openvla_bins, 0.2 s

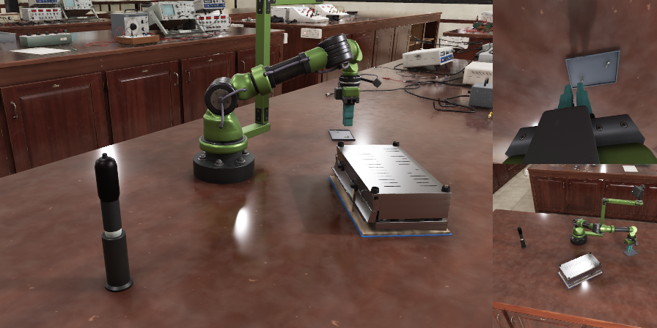R 339 -142 1549, 3 94 35, 2 -35 94, 11. Camera 479, 0 -94 -35

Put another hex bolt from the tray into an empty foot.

119 131 139 128 117 129 30
